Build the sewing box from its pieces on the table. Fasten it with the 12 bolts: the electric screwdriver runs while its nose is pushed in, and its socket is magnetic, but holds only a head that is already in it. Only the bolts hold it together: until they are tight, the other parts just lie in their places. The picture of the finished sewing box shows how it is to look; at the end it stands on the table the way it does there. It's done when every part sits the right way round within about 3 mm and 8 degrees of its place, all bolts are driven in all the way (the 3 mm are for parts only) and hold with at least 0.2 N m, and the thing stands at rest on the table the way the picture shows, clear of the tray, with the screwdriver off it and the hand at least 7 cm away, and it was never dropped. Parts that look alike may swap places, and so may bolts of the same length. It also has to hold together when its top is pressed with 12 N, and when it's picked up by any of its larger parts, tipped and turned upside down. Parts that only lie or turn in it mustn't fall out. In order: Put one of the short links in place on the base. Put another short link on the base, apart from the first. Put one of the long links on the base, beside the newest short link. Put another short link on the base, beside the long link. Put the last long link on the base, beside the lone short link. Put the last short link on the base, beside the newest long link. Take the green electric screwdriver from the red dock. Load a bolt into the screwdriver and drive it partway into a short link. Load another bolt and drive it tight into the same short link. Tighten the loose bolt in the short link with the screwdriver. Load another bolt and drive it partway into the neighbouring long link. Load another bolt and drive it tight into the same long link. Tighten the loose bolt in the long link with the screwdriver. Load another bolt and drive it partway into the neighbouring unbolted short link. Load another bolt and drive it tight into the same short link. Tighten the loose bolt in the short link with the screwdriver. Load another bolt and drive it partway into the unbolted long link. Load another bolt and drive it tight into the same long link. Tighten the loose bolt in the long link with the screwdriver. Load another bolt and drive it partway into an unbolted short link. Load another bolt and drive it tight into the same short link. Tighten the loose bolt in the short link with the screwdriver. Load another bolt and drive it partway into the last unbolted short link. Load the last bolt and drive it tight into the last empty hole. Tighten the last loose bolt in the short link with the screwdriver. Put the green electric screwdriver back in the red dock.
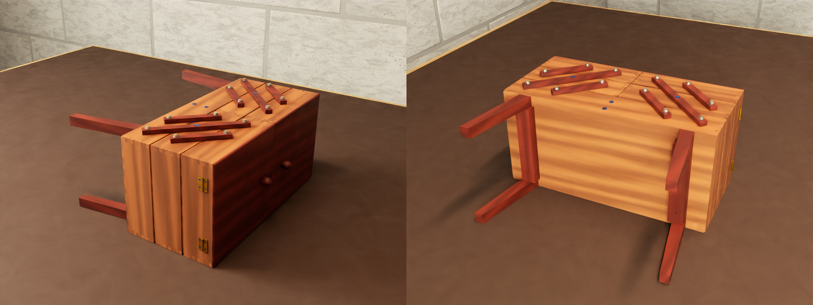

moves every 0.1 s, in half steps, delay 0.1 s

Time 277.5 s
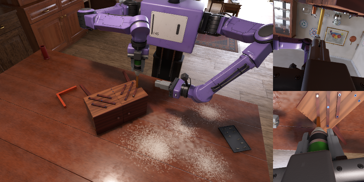C544 R504633421498600500400498510037e438591471 L526643410412514545454500411002e633580408

hold
hold
hold
hold
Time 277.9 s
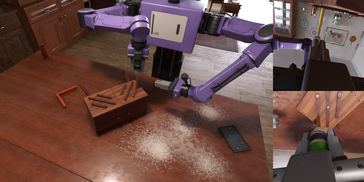C544 R504633420498600500400498510037e438591471 L526643410412514545454500411002e633580408

hold
hold
hold
hold
